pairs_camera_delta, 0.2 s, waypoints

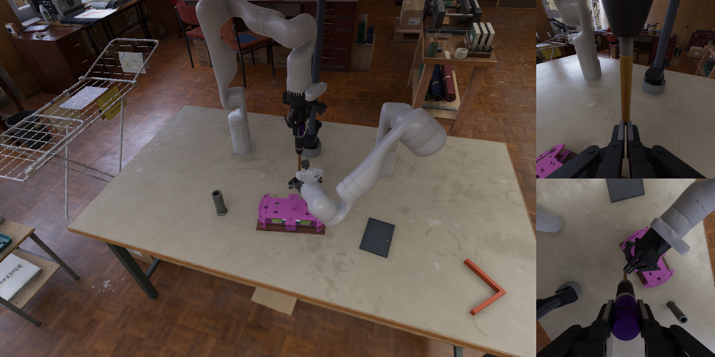R 106 -173 1030, 8 72 69, -63 57 -53, 31. L 126 -6 1161, -14 -32 94, 98 -19 8, 2. Camera 1712, -8 -72 -69

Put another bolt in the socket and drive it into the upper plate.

R: position x=+0 y=+1 z=+1 rotation rx=-0.2 ry=+0.1 rz=-0.2 grip=-16 | L: position x=+0 y=-1 z=-1 rotation rx=+0.3 ry=-0.1 rz=+0.0 grip=-1
